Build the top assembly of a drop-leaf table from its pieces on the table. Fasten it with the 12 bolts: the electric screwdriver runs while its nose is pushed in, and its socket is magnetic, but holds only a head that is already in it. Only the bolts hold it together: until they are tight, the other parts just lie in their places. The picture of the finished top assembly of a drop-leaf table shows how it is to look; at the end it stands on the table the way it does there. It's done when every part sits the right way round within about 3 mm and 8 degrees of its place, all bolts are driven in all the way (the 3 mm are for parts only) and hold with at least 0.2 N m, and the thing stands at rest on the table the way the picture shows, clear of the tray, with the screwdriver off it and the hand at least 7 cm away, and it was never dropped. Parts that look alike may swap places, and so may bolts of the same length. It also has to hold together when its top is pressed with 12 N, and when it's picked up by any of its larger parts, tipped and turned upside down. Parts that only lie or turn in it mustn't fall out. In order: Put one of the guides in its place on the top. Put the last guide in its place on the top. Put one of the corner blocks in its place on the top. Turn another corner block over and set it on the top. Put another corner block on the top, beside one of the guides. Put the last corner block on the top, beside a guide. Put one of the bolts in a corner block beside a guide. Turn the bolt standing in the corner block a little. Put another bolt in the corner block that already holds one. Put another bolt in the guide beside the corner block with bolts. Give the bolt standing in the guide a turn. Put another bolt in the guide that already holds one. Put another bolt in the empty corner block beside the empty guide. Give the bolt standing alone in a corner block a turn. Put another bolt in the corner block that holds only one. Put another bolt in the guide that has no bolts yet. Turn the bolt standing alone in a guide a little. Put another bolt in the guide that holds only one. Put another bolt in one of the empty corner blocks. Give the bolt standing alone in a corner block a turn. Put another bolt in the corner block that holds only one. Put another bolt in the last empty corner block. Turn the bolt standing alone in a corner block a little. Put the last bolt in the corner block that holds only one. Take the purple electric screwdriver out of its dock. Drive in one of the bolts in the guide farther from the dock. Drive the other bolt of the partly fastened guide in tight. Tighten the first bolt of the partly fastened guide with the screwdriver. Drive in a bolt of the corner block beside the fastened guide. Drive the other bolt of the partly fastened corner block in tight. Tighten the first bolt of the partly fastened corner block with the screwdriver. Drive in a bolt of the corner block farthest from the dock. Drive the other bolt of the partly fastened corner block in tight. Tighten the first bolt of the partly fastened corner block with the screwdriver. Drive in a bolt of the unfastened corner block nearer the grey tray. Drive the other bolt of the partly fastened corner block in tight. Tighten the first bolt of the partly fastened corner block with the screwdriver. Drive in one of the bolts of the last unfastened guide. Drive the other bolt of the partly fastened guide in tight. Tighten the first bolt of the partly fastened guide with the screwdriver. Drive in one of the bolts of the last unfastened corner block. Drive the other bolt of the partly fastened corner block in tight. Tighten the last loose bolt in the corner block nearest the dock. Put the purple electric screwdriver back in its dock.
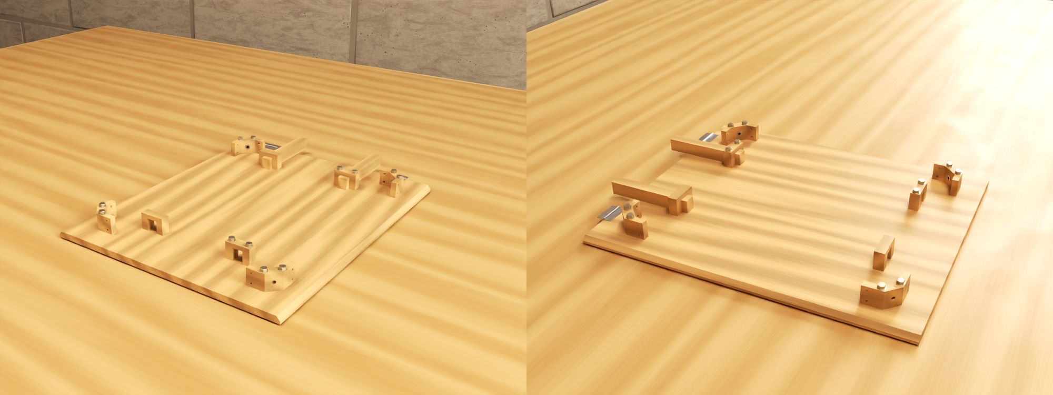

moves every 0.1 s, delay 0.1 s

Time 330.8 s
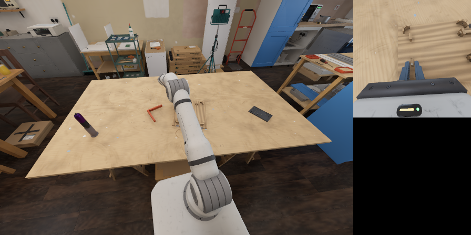C547 R515655444565576492488499401013e502575365 E486548

R499500500503500519500
R500500499503500518500
R500500499502500518500
R500501500502500519500
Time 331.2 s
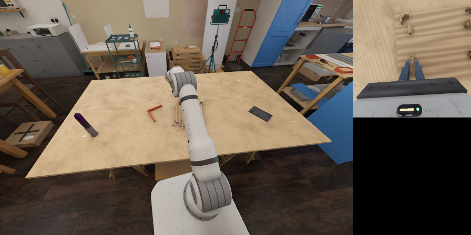C547 R515655444540591495488500401013e509566363 E486548

R499501500502500519500
R499500500502500519500
R500500500502500518500
R500500500502500515500
